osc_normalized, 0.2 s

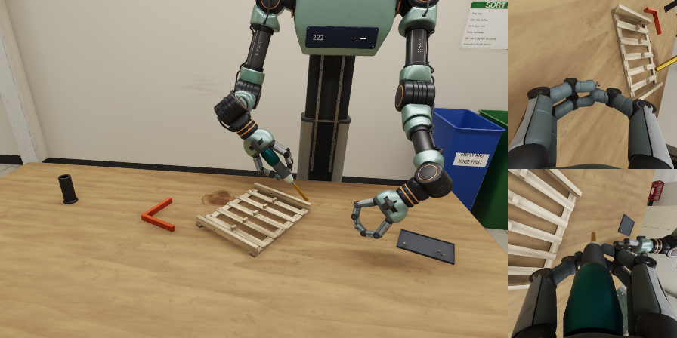R 449 -161 192, 2 64 -76, -4 76 64, 21, tips 0 -19 145, 12 20 146, -12 17 146. L 528 53 72, 0 -72 -69, -65 -53 55, 0, tips 0 5 128, 12 -5 130, -12 -4 130. Base. Camera 1306 -138 605, -90 -11 -43, -13 99 1

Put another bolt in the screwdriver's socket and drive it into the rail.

[0.190, 0.191, 0.052, 0.049, -0.014, 0.005, 0.91, 0.000, 0.000, 0.000, 0.000, 0.000, 0.000, 0.000, 0.000, 0.000, 0.001, 0.002, -0.001, 0.000, 0.000, 0.000, 1.00, 0.000, 0.000, 0.000, 0.000, 0.000, 0.000, 0.000, 0.000, 0.000, 0.000, 0.000, 0.000]
